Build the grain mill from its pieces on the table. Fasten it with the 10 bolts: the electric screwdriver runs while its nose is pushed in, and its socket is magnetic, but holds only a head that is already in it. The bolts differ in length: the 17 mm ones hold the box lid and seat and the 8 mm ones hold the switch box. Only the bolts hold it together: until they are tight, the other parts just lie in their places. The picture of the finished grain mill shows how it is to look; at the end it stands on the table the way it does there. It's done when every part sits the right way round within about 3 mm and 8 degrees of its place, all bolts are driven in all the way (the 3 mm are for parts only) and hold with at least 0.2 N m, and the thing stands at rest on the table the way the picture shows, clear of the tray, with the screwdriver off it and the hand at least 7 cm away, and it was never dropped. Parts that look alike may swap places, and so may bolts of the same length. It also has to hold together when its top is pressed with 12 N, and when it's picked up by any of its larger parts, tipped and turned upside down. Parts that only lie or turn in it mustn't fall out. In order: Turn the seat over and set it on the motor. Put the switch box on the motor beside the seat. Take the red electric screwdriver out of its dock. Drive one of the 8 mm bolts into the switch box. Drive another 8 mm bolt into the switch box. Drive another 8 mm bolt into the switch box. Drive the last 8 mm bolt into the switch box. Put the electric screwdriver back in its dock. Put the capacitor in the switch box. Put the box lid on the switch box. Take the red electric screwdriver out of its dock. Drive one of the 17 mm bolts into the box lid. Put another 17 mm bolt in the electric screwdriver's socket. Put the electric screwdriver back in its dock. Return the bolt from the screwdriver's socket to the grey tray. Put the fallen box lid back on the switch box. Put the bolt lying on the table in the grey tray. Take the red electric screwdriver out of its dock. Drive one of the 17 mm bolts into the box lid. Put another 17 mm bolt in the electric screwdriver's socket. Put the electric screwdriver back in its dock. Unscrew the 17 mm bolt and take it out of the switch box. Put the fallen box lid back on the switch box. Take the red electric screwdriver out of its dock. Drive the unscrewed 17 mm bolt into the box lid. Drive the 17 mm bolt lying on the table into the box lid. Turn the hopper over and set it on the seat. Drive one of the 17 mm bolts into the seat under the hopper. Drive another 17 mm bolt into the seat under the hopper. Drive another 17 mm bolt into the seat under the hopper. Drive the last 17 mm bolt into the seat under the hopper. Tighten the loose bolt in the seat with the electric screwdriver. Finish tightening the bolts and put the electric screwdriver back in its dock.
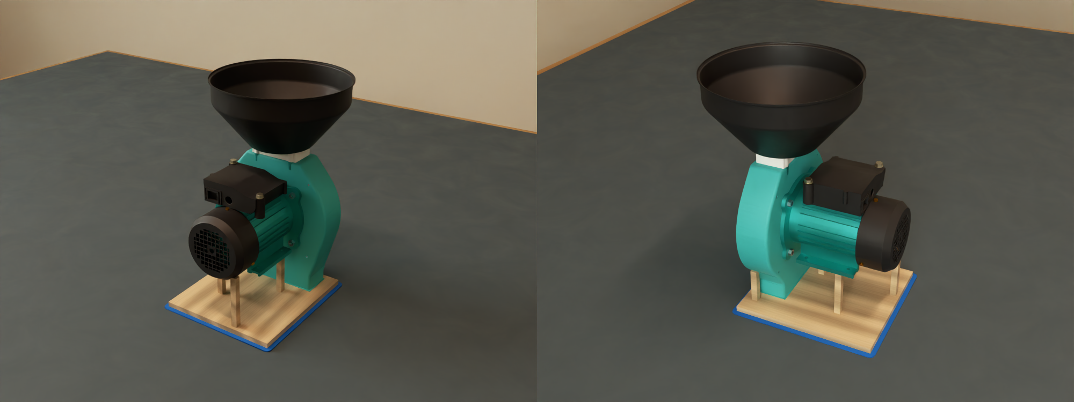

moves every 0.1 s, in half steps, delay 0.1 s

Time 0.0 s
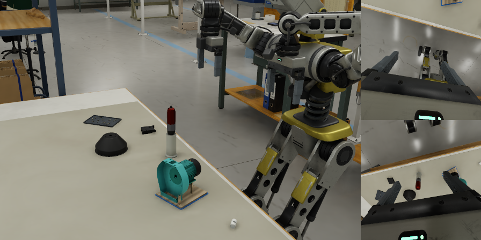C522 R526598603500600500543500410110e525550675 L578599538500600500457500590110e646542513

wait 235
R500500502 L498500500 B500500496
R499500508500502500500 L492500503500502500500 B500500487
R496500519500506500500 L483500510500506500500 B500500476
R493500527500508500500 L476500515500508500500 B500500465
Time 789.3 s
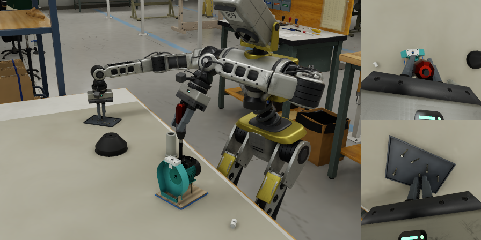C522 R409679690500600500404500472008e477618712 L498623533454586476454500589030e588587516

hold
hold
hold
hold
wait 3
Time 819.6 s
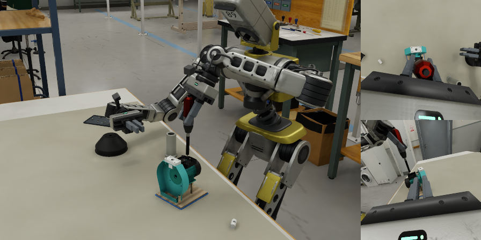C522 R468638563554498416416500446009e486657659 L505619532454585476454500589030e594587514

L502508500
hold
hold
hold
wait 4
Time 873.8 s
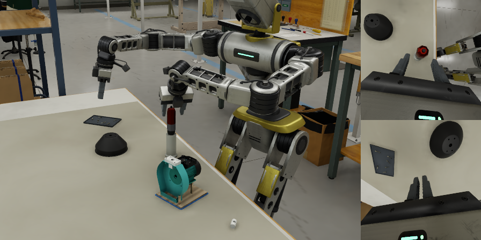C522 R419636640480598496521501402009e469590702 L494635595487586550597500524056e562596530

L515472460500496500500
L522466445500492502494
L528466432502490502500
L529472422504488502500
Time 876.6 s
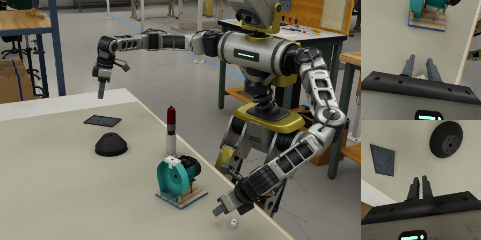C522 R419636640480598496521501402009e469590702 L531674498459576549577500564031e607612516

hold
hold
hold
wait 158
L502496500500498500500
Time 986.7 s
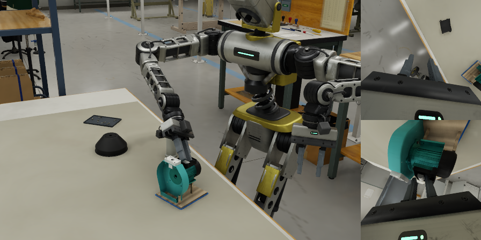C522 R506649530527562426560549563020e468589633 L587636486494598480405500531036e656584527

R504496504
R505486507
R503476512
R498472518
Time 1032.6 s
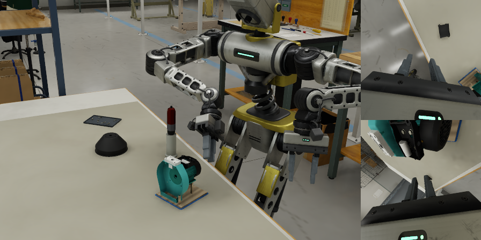C522 R523646525493564423554567551017e479594618 L579643483497596474402502520050e649590522

L437558477484474500507
L435558475482474500500
L435562475484474500506
L434560474482476502500
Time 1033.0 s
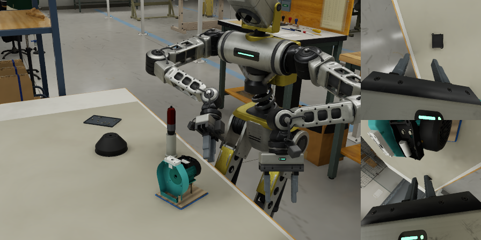C522 R523646525493564423554567551017e479593618 L565656478503593462400504500063e633599516

L439556475482478502500
L445550478484480502500
L455542481486482504500
L470528487490488503500e462514498
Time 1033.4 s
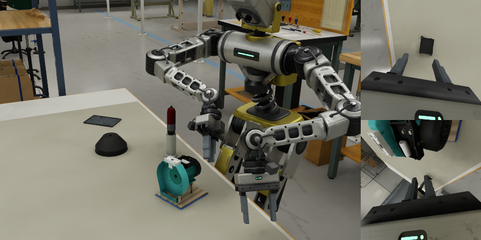C522 R523646525493564423554567551017e479593618 L553667473509588453401501484063e617608515

L485516492494494501500
L493506495
hold
hold
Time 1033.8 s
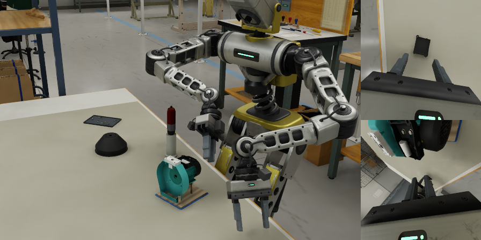C522 R523646525493564423554567551017e479594618 L551670472510586451402500481063e614608515

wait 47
L500502500
L500506496
L501514490500500502500
L502520486
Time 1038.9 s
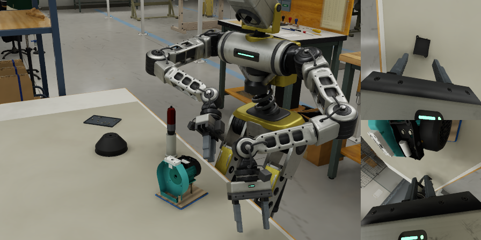C522 R523646525493564423554567551017e479594618 L551671471509586451402500481063e614609515

L504526483
L504528483
L502526486
L501520490
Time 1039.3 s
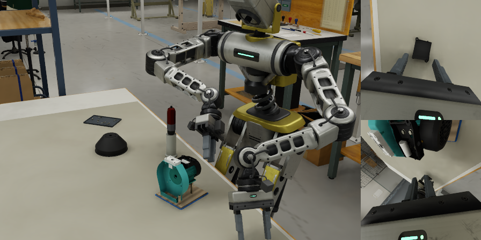C522 R523646525493564423554567551017e479594618 L551676467509587451402500481063e613610515

L503514492
L502508496
L500504498
L500502500
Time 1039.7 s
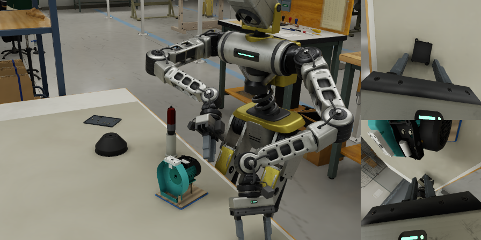C522 R523646525493564423554567551017e479594618 L552679466509587451402499482063e612612516

hold
L500500500498500500494
hold
L500500500500500500494
hold
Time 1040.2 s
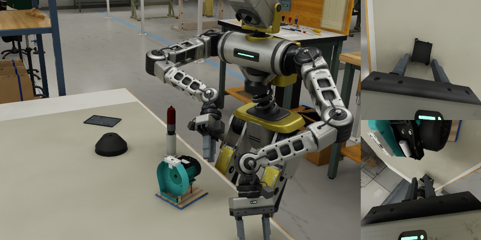C522 R523646525493564423554567551017e479594618 L552679466509586450402499482051e612612516

L500500500500500500494
hold
L500500500500500500494
hold
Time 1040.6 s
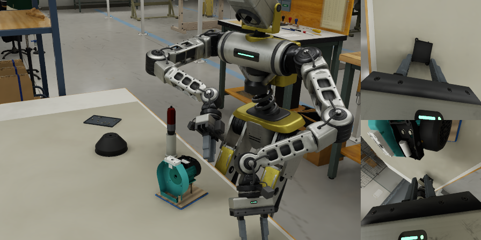C522 R523646525493564423554567551017e479594618 L552679466509586450402499481046e612612516

hold
L500496500
L500492500
L500484500
L500478500
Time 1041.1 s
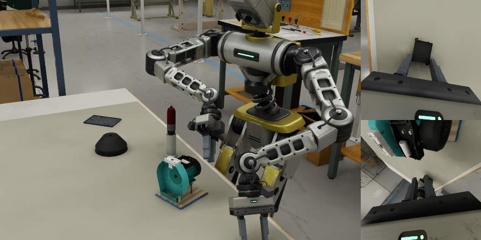C522 R523646525493564423554567551017e479594618 L552678466509586450402499482046e613611516

L500476500
L500476500
L500482500
L498490500
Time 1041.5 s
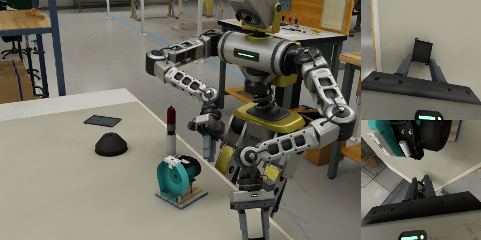C522 R523646525493564423554567551017e479594618 L552673466509586450402499481046e614609515

L500496500
L500498500
hold
hold
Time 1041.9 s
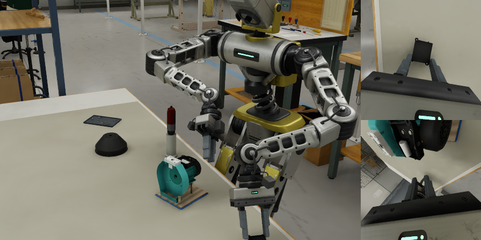C522 R523646525493564423554567551017e479594618 L552672466509586450402499481046e614609515

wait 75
R500498502 L500498502502500500500
R499492506496500496500 L495492509506500501500
R496482515491502491510 L490482519511502505500
R491468527486504486500 L482468536519504508500
R490454535482506480515 L478454551527504509500
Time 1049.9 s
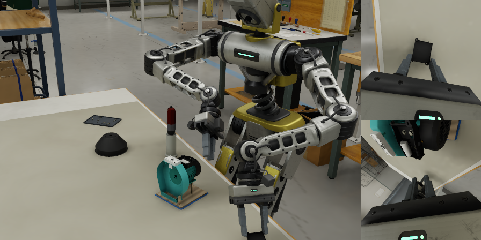C522 R523643527495561421558567547027e475595623 L550669469506590456402498482046e615608515

R487444544475508475500 L471444562533506510500e503476494
R486436550472506471510 L468440570538508514500
R484430554472504467500 L466436572540508515500
R484430554472504467511 L466436572540506513500
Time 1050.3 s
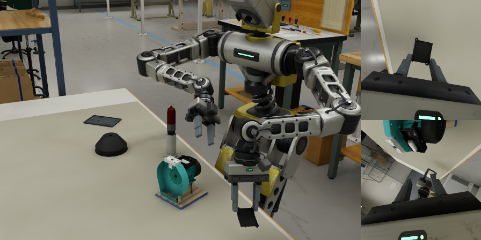C522 R520630537502545411573561532048e467601640 L544657483496598480401493486046e616603513

R484432554472502467500 L466434574540506513500
R484432552474500465500 L466432574540508515500
R487436546476500467500e493520575 L464430573540508515500
R490446535479500472500 L466430572540506515500
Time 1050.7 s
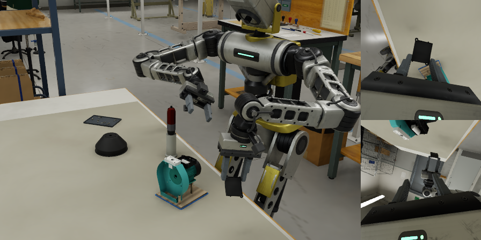C522 R516614549510524403587545520059e464606659 L536641500484598510402486489046e612601513

R492460515484498480500 L468430574540506515500
R497474494488498485500 L468430574540508515500
R501488478 L466430572538508516500e478494499
R503498471498500498500 L466430572538508516500
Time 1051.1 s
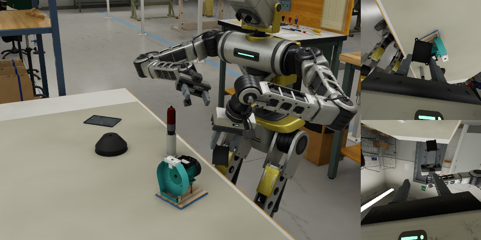C522 R515607552513512402593534516059e464609663 L530628514476590537403479488046e609601513

R503502477 L468428572538506516500
R503502488 L470430568538506516500
R501502494 L473436562536506516500
L476444551530504513500
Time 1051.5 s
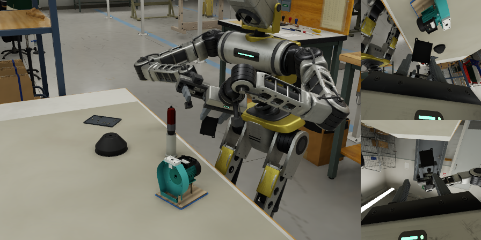C522 R516607547513511401593534516059e465610658 L522610532468570564406470486046e603602513

L482460536521502508500
L491476523513502505500
L495492511506502503500
L498498502
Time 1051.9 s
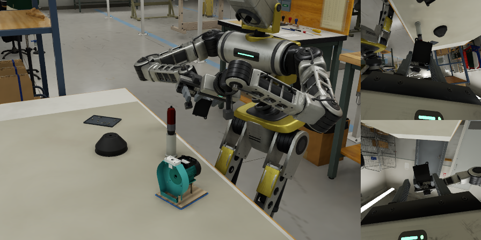C522 R516607547513511401593534516059e465611658 L519602539466558574407467483046e600603514

hold
hold
hold
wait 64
R501500494498500498500
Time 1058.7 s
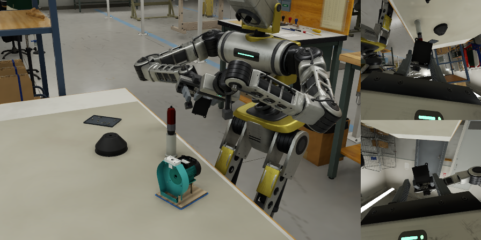C522 R516607547513511401593534516059e465611658 L519602539466558574407467483046e600603514

R504500485496498498500
R505500477496498498500
R505500473496500498500
R505500475
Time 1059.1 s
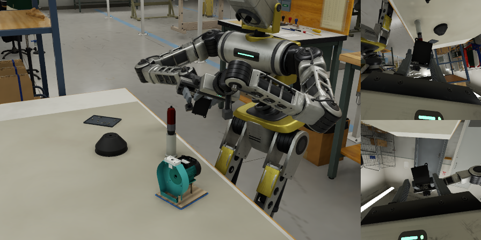C522 R516607543514508401593533516059e467613655 L519602539466558574407467483046e600603514

R505502477
R502500486
R501500494
R500500498
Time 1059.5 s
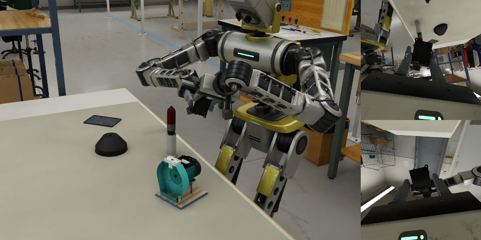C522 R517607539514507401593533516059e468614651 L519602539466558574407467483046e600603514

hold
R500500500500500500494
hold
R500500500500500500494
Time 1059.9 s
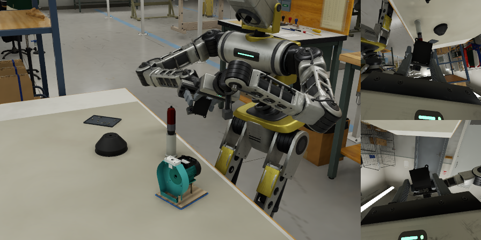C522 R517607539514507401593533516053e468614651 L519602539466558574407467483046e600603514

hold
R500500500500500500494
hold
R500500500500500500494
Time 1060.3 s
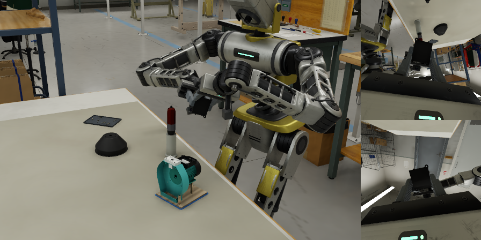C522 R517607539514507401593533516046e468614651 L519602539466558574407467483046e600603514

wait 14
L500500500500500500514
L500500500500500500511
hold
hold
hold
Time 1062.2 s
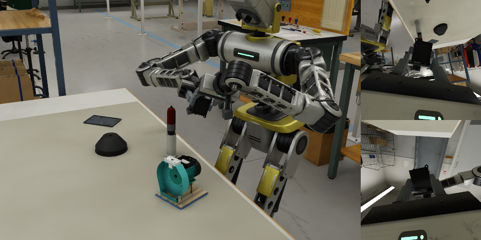C522 R517607539514507401593533516046e468614651 L519602539466558574407467483057e600603514

L500498498
L501496494
L507490487
L510484479
L511482475
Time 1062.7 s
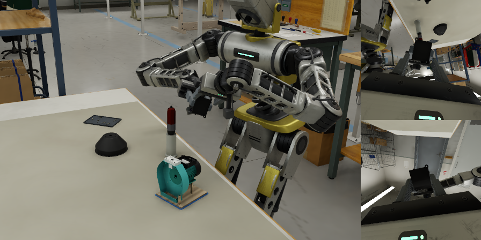C522 R517607539514507401593533516046e468614651 L520601537466558574407466483057e600602514

L511482477
L510484481
L507488487
hold
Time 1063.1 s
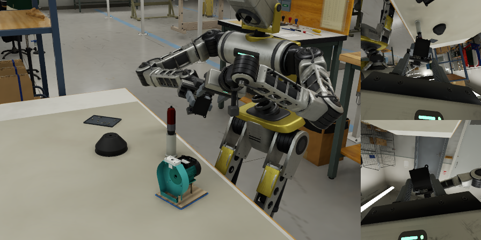C522 R517607539514507401593533516046e468614651 L522597532466558574407467483057e600600513

L500498498
hold
hold
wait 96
R500502498502500496500 L504506496496500500500
